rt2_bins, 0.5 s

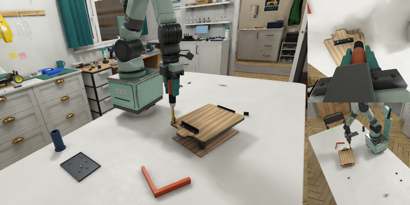R 334 -154 237, 0 0 -100, -95 31 0, 34. Camera 717 -763 517, -57 71 -41, 80 59 -8

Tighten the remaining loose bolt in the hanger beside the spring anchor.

0 128 128 122 128 128 128 254
